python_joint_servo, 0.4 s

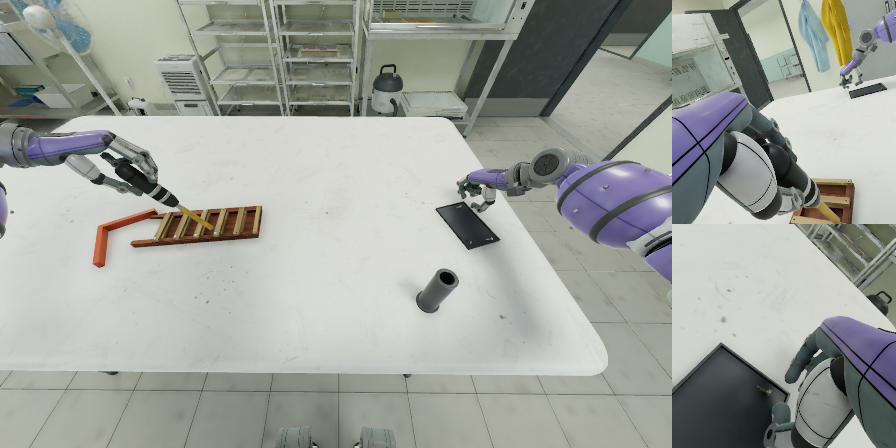R joints 85 53 -56 63 84 -48 -23, 639 -375 783, 3 1 -100, 93 37 3, 13, tips 17 27 107, 17 66 108, 7 44 74, -10 40 66. L joints 70 50 3 66 102 -98 -51, 526 374 953, 3 -49 -87, -58 70 -41, 22, tips 15 -25 124, 23 -62 125, 5 -61 125, -10 -43 56. Torso joints 360. Base. Head 0 50. Camera 184 0 1234, 64 0 -77, 0 -100 0
right.servo_j([1.489, 0.925, -0.974, 1.108, 1.457, -0.831, -0.393])
right.gripper.move(0.013)
right.move_thumb(0.017, 0.027, 0.107)
right.move_index(0.017, 0.066, 0.108)
right.move_middle(0.007, 0.044, 0.074)
right.move_ring(-0.010, 0.040, 0.066)
left.servo_j([1.216, 0.869, 0.058, 1.160, 1.782, -1.708, -0.884])
left.gripper.move(0.022)
left.move_thumb(0.015, -0.025, 0.124)
left.move_index(0.023, -0.062, 0.125)
left.move_middle(0.005, -0.061, 0.125)
left.move_ring(-0.010, -0.043, 0.056)
torso.move(0.360)
base.move(0.000, 0.000, 0.000)
head.move(0.000, 0.873)

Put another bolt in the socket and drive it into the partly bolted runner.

right.servo_j([1.456, 0.931, -0.974, 1.143, 1.447, -0.795, -0.368])
right.gripper.move(0.012)
right.move_ring(-0.010, 0.041, 0.066)
left.servo_j([1.147, 0.853, 0.088, 1.328, 1.791, -1.653, -0.776])
left.gripper.move(0.007)
left.move_thumb(0.016, -0.047, 0.118)
left.move_index(0.022, -0.053, 0.122)
left.move_middle(0.005, -0.049, 0.120)
